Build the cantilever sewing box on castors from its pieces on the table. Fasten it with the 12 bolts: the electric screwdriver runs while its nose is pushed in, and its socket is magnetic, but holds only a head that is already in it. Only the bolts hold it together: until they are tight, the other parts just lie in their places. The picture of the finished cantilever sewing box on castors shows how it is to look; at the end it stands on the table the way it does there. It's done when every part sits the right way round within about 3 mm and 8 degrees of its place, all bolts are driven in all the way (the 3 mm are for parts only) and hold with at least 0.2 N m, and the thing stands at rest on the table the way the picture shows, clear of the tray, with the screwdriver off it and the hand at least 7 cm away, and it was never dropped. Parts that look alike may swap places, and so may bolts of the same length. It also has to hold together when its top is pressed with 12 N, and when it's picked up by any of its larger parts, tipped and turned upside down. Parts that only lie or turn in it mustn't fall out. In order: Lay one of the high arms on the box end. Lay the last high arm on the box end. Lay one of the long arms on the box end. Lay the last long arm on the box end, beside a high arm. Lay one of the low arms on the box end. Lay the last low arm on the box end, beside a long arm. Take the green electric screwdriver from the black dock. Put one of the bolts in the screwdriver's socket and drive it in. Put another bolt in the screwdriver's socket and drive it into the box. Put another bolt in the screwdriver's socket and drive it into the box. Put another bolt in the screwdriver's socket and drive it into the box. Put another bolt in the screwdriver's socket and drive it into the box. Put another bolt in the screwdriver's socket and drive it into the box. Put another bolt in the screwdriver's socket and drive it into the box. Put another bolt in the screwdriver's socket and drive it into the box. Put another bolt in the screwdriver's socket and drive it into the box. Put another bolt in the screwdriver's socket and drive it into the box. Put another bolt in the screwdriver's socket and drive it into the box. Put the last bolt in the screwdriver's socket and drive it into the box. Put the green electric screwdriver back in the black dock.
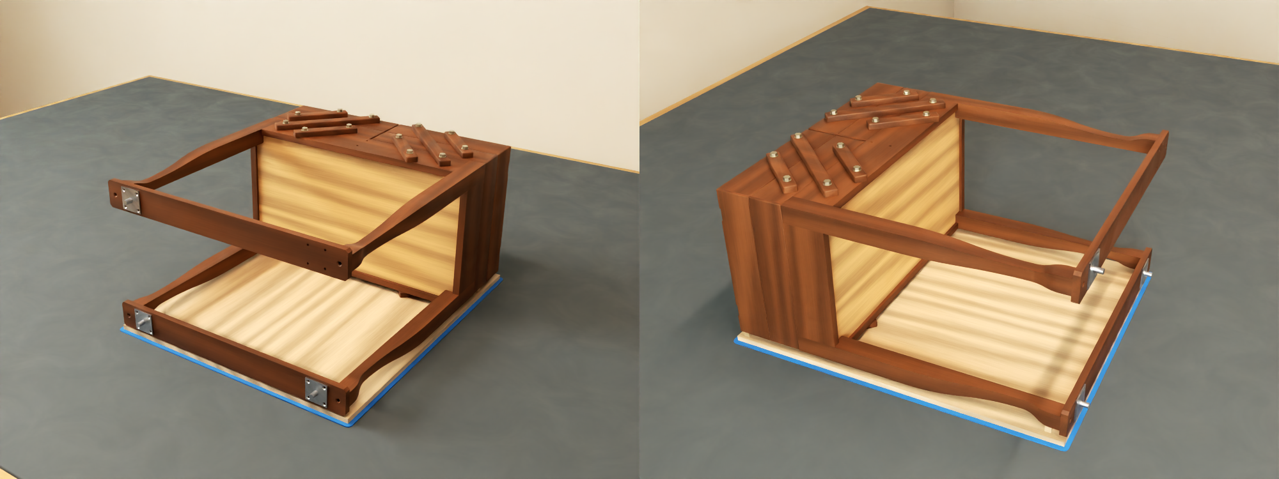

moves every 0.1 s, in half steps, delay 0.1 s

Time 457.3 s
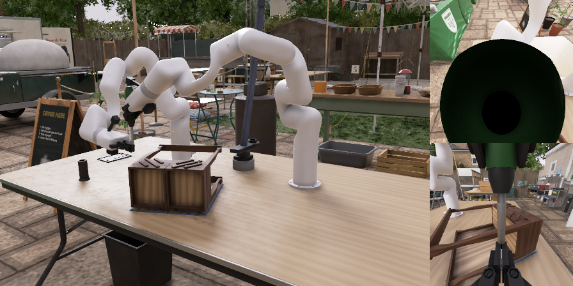C513 R420594621579513441440500420002e411512725 L423561619441564550566501575029e558504612

L500494500
hold
hold
hold
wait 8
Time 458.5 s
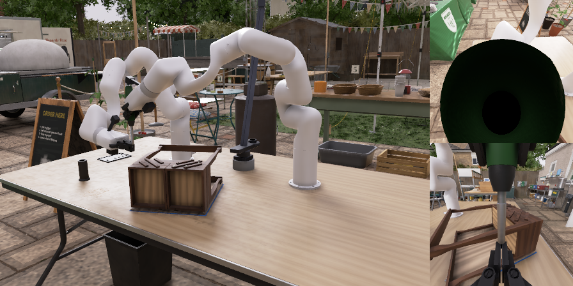C513 R420593621580512441440500420002e411512725 L423560619442564550566501575029e558504612

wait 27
R500500500500500500514
R500500500500500500507
hold
hold
R494500504 L500492502
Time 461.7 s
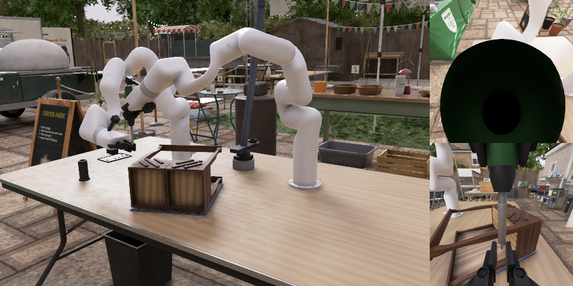C513 R420593621580512441440500420013e411512725 L422560619442564550566501575029e558504612

R485500511 L500480502
R468502526504500498500 L506470494
R453504545512502495500 L517470481
R446508565531504492503 L536480462500498500500
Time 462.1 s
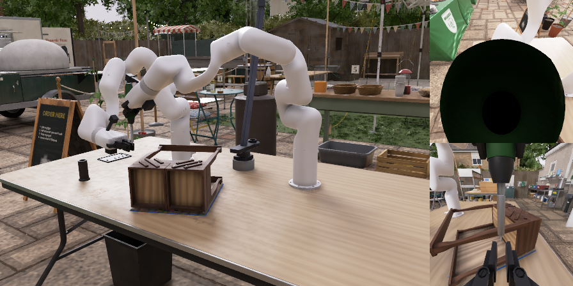C513 R417593624580512441440501420013e411512726 L423557619442564550566501575029e559503613

R453514579553508487500 L557492447500496500500
R459518590571516482500 L574494436500494500500
R464522598581522479495 L582500429500494498500
R464522602585528479500 L585502425500494498500
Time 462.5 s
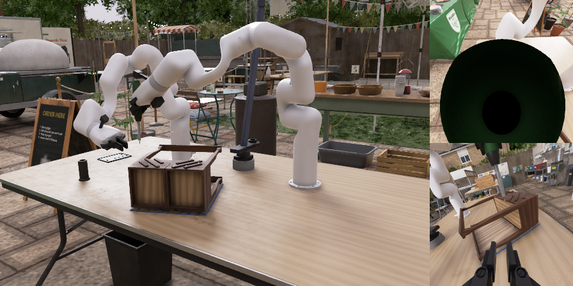C513 R407596640577525442437533430016e418507727 L433555609440564548564502577029e568500615

R468524600585532479500 L582502427500494498500
R468524600581536481506 L580502429500494500500
R468524604581540483500 L583500425500494500500
R466524602579546485500 L581500423500494498500
